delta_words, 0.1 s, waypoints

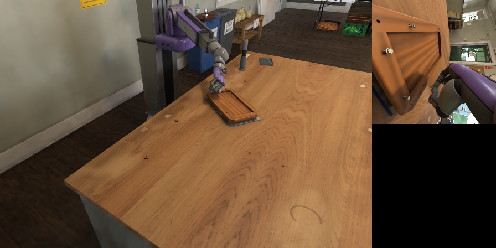R 122 634 1184, -63 72 -30, 44 1 -90, 0, tips 18 43 103, 20 54 103, 7 32 70, -8 29 64, -17 31 56. Base. Camera 698, -1 58 82, 100 2 0

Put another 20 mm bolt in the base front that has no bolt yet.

R left 1 down 4 near 1 tipaway 0t500505496i501496498m500500501r500500499l501499501 B500499500
